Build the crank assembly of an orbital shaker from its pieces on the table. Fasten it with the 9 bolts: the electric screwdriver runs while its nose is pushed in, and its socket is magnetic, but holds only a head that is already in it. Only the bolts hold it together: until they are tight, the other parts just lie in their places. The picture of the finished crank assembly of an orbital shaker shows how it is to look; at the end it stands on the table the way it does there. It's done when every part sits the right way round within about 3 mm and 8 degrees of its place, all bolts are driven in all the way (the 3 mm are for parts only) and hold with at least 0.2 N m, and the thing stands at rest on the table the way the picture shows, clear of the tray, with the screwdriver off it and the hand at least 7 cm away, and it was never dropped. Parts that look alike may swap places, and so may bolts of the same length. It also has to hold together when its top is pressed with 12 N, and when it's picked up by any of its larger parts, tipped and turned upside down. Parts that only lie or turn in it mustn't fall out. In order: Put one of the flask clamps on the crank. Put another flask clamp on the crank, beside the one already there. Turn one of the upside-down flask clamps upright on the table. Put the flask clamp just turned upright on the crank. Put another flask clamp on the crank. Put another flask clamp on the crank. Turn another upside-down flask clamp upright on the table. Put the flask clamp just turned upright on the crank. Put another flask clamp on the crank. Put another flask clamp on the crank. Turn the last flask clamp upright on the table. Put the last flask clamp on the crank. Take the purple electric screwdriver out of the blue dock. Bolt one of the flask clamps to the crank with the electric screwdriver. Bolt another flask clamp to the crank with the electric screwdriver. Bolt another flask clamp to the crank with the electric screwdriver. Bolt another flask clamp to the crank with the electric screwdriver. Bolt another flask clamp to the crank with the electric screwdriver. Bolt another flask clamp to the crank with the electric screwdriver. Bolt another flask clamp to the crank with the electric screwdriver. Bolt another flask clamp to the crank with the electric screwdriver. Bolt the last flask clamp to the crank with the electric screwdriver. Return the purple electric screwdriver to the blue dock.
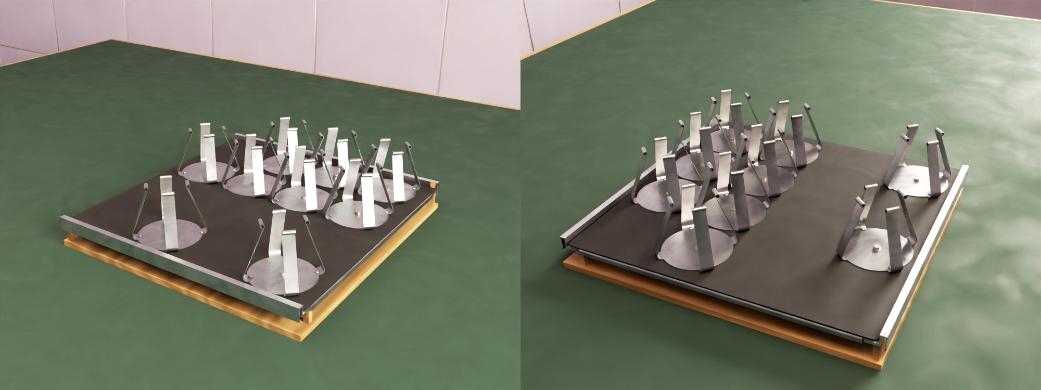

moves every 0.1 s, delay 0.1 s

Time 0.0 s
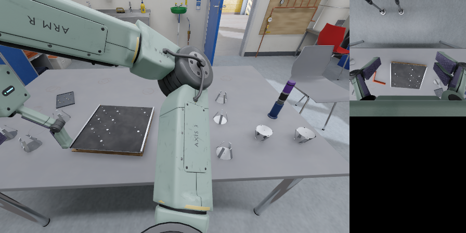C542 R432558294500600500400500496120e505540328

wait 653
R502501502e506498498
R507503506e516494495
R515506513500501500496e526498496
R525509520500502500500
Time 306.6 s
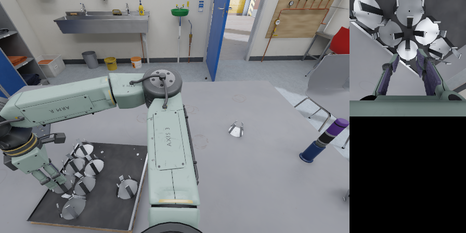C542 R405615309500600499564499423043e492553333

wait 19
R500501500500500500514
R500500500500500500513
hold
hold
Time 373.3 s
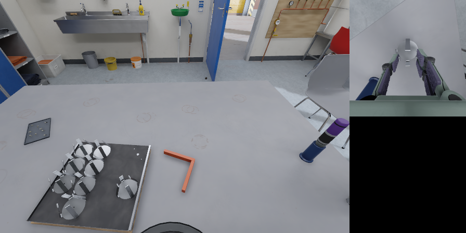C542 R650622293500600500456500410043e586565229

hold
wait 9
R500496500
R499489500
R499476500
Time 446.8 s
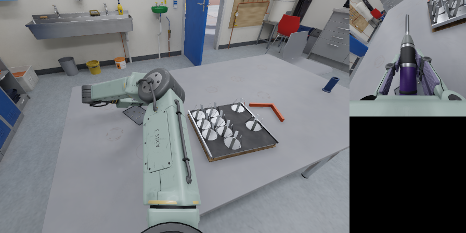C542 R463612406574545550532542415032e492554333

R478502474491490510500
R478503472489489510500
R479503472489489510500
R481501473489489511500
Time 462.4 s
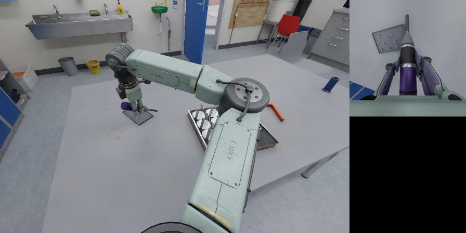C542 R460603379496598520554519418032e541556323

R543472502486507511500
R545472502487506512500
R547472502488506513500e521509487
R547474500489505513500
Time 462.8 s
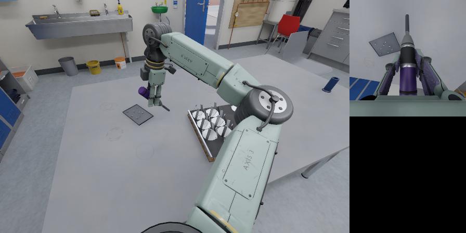C542 R479591380480598501544510410032e551558317

R548477498490505513500e519497482
R547480499490505513500e518492481
R549481500490505514500e514492484
R550484499491505514500
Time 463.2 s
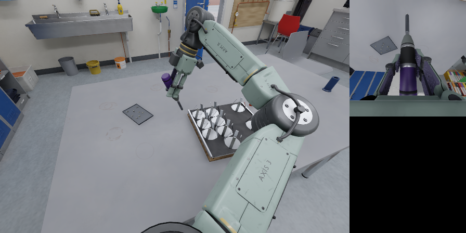C542 R499581379460591489535504406032e559558310

R551488496492506514500e514501485
R550492493494505514500e514502485
R547495493495504513500
R537499495496503510500
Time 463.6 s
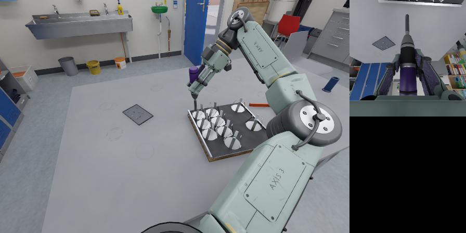C542 R520576378440578482527499404032e565558304

R520502497498502506500
R508503498
R502501499
hold
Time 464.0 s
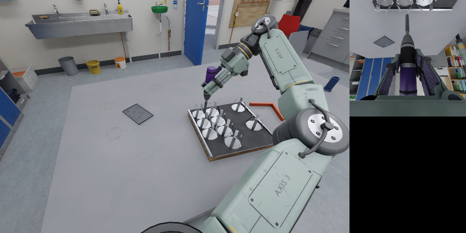C542 R531575376432571482524499403032e568561302

hold
hold
hold
hold
hold
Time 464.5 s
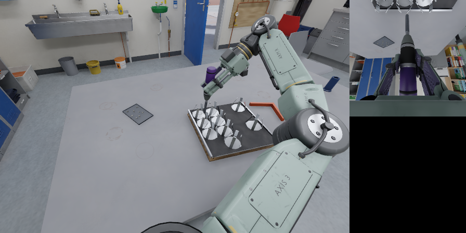C542 R531576376432571482524498403032e568561302

hold
hold
hold
hold
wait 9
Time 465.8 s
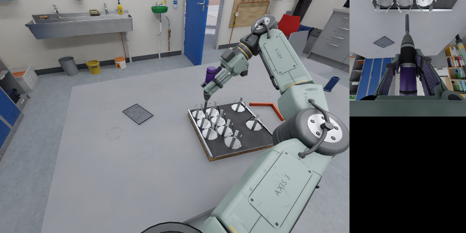C542 R531576376432571482524498403032e568561302

hold
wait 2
R502501503
R505504507
R506514508
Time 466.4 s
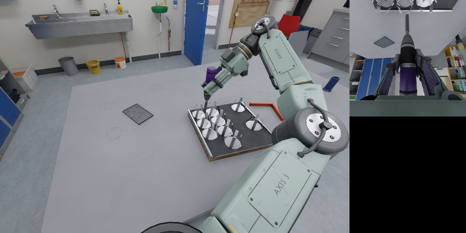C542 R532576377432571482524498403032e567561302

R505524507
R503528504
R501526501
R500517499
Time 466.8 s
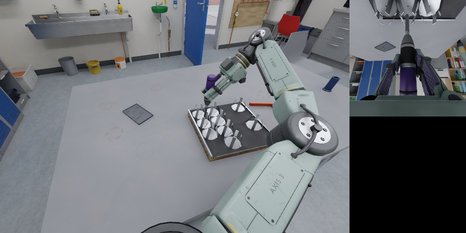C542 R533586379432571482524498403032e567565304

R500509500
R501504500
R501503500
hold
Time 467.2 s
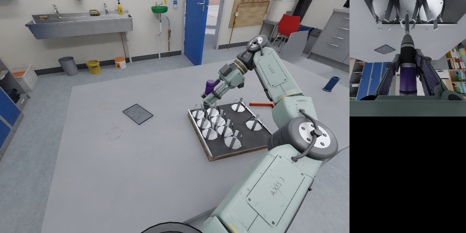C542 R533591379432571482524498403032e568568303

hold
hold
hold
hold
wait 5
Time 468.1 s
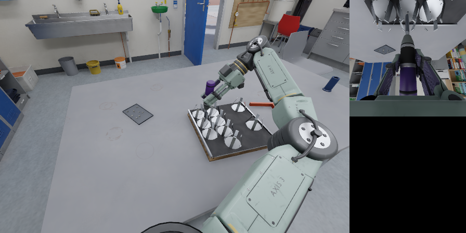C542 R533591379432571482524498403032e568569303

hold
hold
hold
hold
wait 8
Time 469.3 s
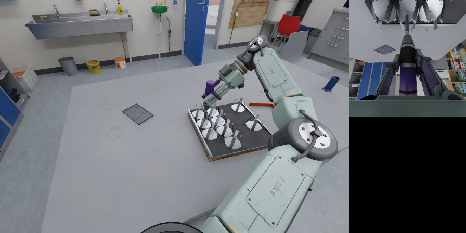C542 R533591379432571482524498403032e568569303

hold
hold
hold
hold
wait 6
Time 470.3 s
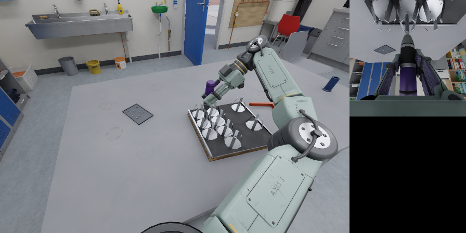C542 R533591379432571482524498403032e568569303

hold
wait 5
R500500499
R500501498
R500503498
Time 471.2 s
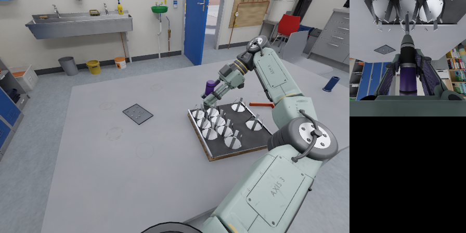C542 R533591379432571482524498403032e569569303

R500504499
R500503500
R501502500
R501502499
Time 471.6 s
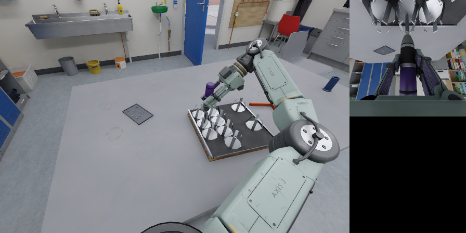C542 R533593379432571482524498403032e569570302

hold
R500500500
hold
hold
hold
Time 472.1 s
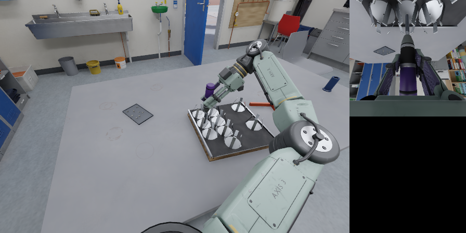C542 R533593379432571482524498403032e569570302

R500499500
hold
R500501501
R500503501
R500504500
R500505500
R500506500
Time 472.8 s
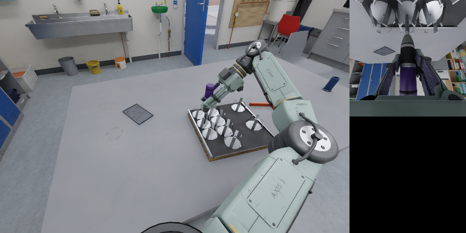C542 R533594379432571482524498403032e569570302

R500506500
hold
hold
hold
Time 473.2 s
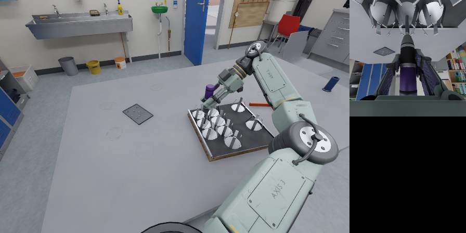C542 R533595379432571482524499403032e570571302

hold
R499505501
hold
R498504501
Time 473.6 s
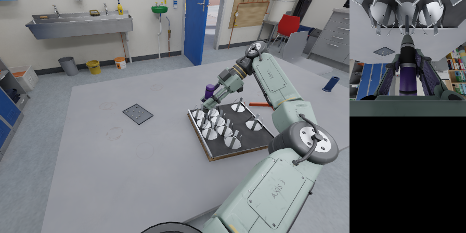C542 R533595379432571482524498403032e569571302

hold
R499504500500500501500
hold
R500504499
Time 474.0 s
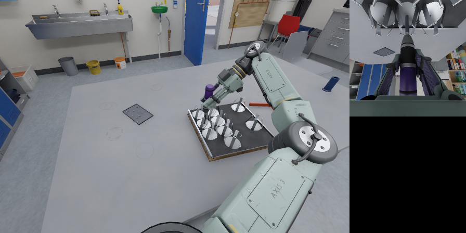C542 R533595379432571482524498403032e569571302

hold
R500504500
R500505500
R500505500
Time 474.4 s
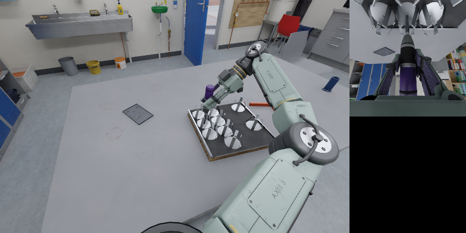C542 R533595379432571482524499403032e570571302

R500505501
hold
R499505501
hold
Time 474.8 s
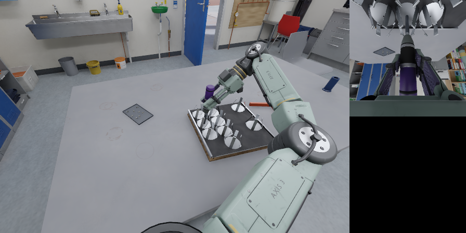C542 R534596379432571482524498403032e569571302

hold
R499505500
hold
hold
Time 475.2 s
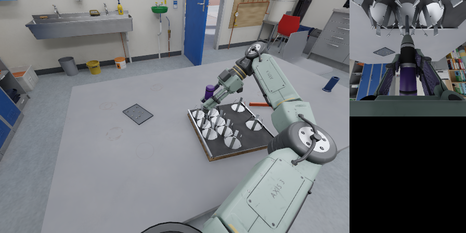C542 R533596379432571482524498403032e569571302

hold
hold
hold
hold
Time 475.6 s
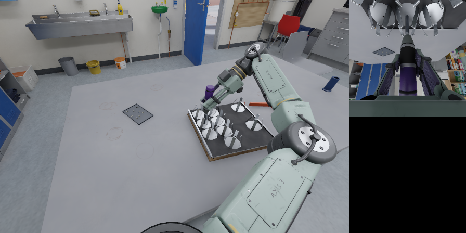C542 R533596379432571481525498403032e569571302

hold
R499505500
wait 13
R500503500
R500499500
R500493500
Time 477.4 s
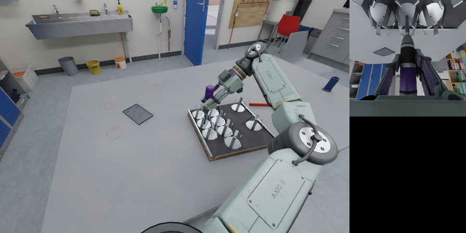C542 R534596379432571482524498403032e570571302

R500487500
R501482500
R501484500
R500492500
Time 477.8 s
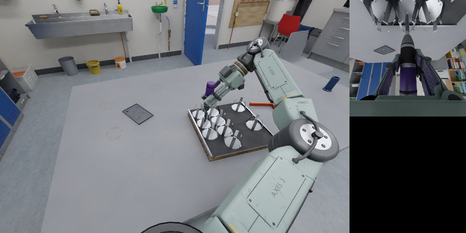C542 R534591379432571482524498403032e569569302

R500496500
hold
hold
hold
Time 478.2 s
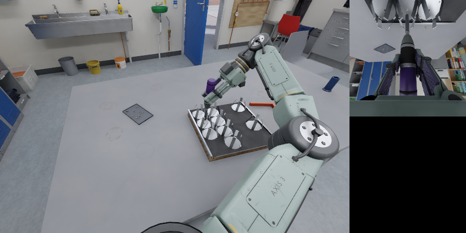C542 R534589379432571482524498403032e568568303

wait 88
R500498500
R500492500
R499483500
R497472500500500499500
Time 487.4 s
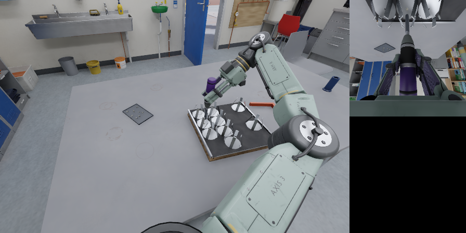C542 R534587379432571482524498403032e568567303

R491467501500499498500e491473504
R474472504502498494500
R458484508503498490500
R450497509504498488500e484481508
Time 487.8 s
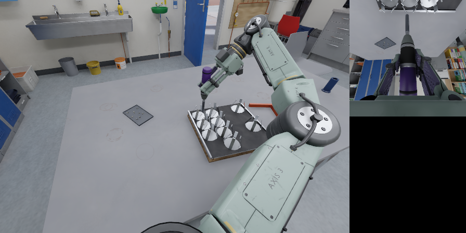C542 R526577380437575482526498403032e564559305

R451503511504498488500
R451507510505497488500
R453510508506497489500
R452513508506497489500e483495513
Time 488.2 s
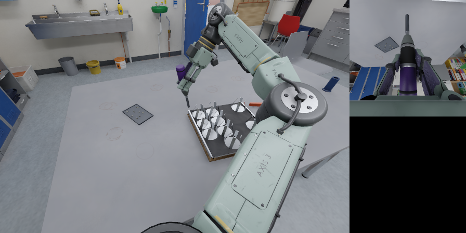C542 R505578385452586485529499404032e557551309

R451514508506498488500
R450515508506498488500
R452517507507497488500
R454516507507497489500
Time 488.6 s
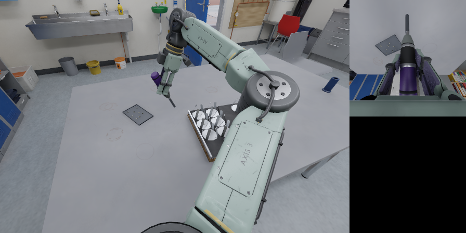C542 R484585388469595491533502406032e547548316

R453517506507497489500
R454518507507498489500
R453520508507498488500e462502517
R455519508508497489500
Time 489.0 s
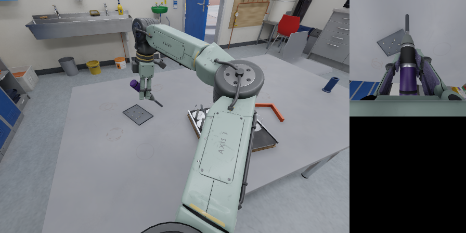C542 R464593391486599499538505407032e533545323

R453521508509497489500
R452522508509497489500
R453524507509496489500
R455524506510496489500
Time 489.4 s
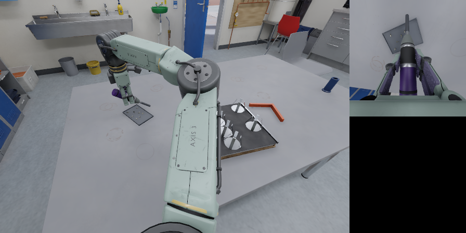C542 R443603395502599511543509410032e514547329

R457524507510497489500
R459523508509497490500
R467523506508497491500
R478522504506498494500
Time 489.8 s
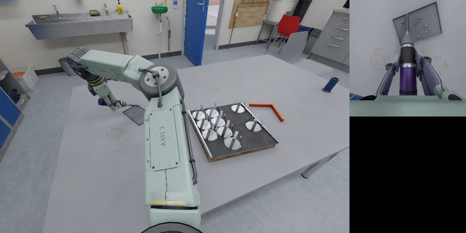C542 R425614398517596524550513414032e492551332

R490520502503499497500
R498514501
R500509500
R501504500
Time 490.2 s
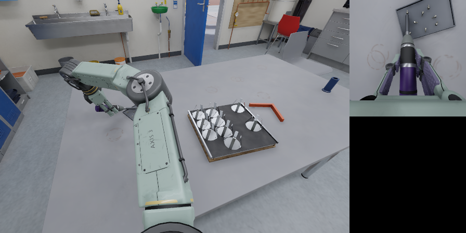C542 R421621399521594528552514415032e484555332

hold
hold
hold
hold
R500501500
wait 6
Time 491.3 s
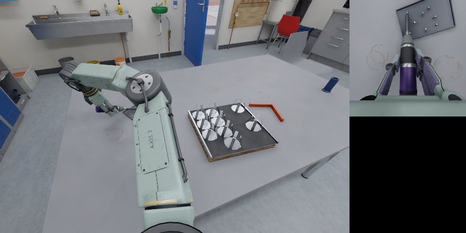C542 R421622399522593529552514416032e484555333

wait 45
R501500500
R502500501
R502500501
R502500501
R502500502
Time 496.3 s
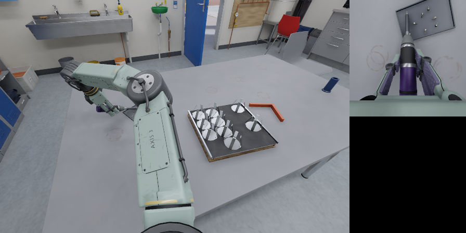C542 R422622399521593529552514416032e484555333

R502500502
R502501502
R503501502
R504500502
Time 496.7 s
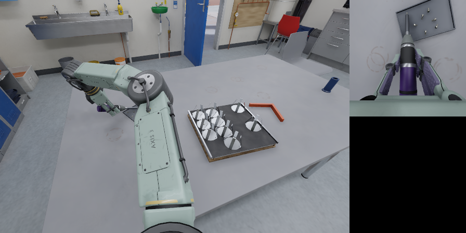C542 R423622400521593529552514416032e485555333

R504500502
R503500502
R502501502
R501501502
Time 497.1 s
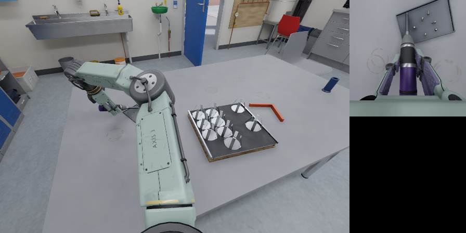C542 R424622400521593528552514416032e486555333

R501500501
R501500501
R502499501
hold
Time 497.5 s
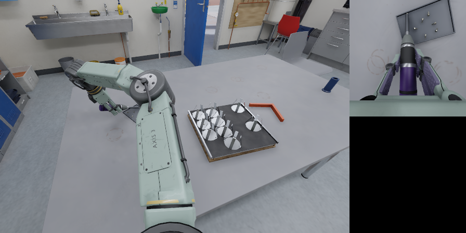C542 R425622401521593528552514416032e486555333

R501499501
hold
hold
hold
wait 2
